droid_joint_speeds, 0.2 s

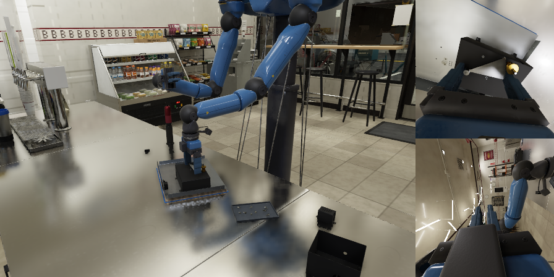R joints 15 12 98 102 -90 19, 529 -110 427, 19 96 20, 7 19 -98, 14. L joints -13 34 50 0 -85 -1, 611 89 87, -1 0 -100, 25 97 0, 88. Torso joints 752. Base. Camera 1241 932 597, -61 -71 -35, -76 65 -3

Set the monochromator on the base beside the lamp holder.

[0.00, 0.00, 0.00, 0.00, 0.00, 0.00, 0.85, 0.01, 0.01, -0.05, 0.00, 0.04, -0.01, 0.17, 0.000, 0.000, 0.000, 0.00]
